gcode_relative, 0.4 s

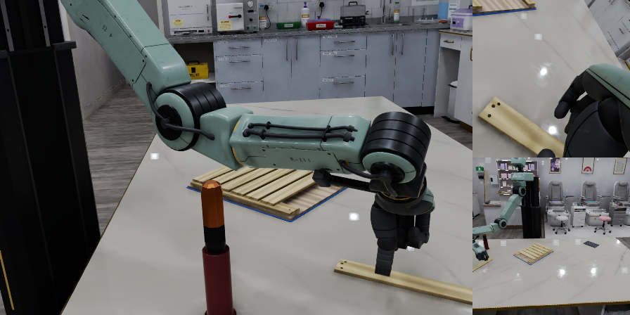R 678 26 38, 0 0 -100, 0 100 0, 29, tips 22 23 128, 22 90 130, 8 53 89, -13 48 80. Base. Camera 798 -665 445, -47 82 -32, 87 48 -5

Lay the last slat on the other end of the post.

G91 G1 X13.0 Y3.3 Z-29.6 A-0.5 B0.2 C-0.5 S20.8
M100 (thumb) -0.1 3.7 0.0
M100 (index) 0.6 -6.1 -1.3
M100 (middle) 0.0 0.0 -1.7
M100 (ring) 0.0 -0.5 -0.8
